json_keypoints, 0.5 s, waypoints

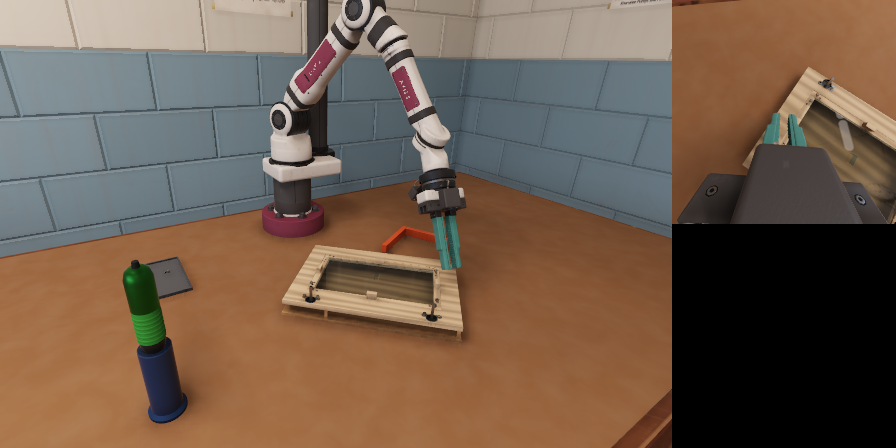R 466 107 81, 50 -15 -85, -27 -96 1, 11. Camera 873 -397 426, -78 48 -40, 52 86 2
{"arm": {"points": [405.8, 124.4, 182.9, 470.2, 121.9, 80.5, 461.9, 91.9, 80.7]}}

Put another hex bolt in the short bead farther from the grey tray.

{"arm": {"points": [360.6, 135.1, 153.5, 426.1, 132.9, 51.8, 417.7, 103.0, 51.7]}}
